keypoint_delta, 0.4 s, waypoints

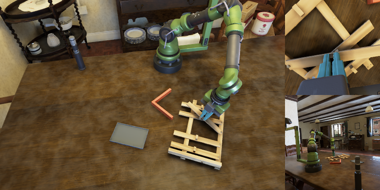R 246 700 498, -18 98 8, -65 -18 74, 7. Camera 1508, -3 74 67, 100 4 0

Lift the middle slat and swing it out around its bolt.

R526504516504499506528504505
